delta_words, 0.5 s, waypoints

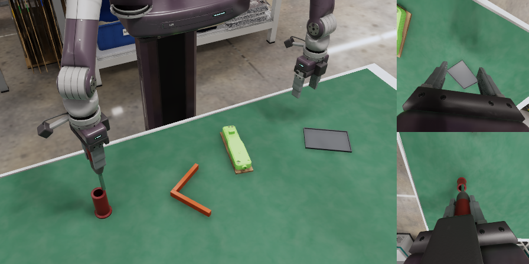R -242 703 635, 0 100 -1, 64 0 -77, 32. L 350 767 999, -1 100 -1, 80 1 60, 70. Base. Camera 1682, 1 69 72, 100 -1 0

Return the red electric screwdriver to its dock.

R left 20 up 2 near 5 ccw 1 close 10 L right 3 up 1 away 1 cw 1 tipright 1 B500500500
